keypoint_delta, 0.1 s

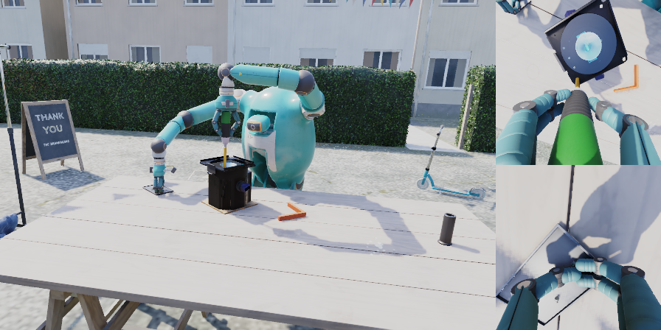R -415 585 1607, 0 100 -1, 1 -1 -100, 0, tips 0 -5 128, 12 5 129, -12 4 130. L -82 237 1389, -1 100 -2, 98 1 18, 26, tips 0 22 144, 12 -19 146, -12 -23 145. Base. Camera 587, 1 26 97, 100 -3 0

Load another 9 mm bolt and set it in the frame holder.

R500500500t500501500i500499500m500499499 L500502500485500497515500503t500481493i500508498m500521491 B500500500
